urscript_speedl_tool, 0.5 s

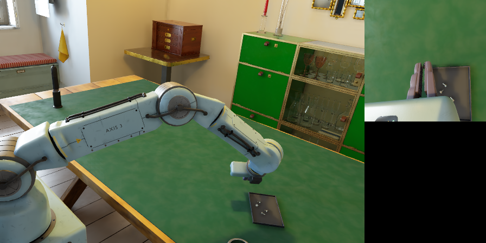R 281 577 831, 0 82 58, 100 1 -1, 6. Base. Camera 640, 3 42 91, 100 -8 0

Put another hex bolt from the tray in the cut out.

speedl(in_tool([0.000, 0.000, 0.000, 0.00, 0.00, 0.00]), a=5)
rq_move(255)
set_base([-0.002, 0.206, 0.003])
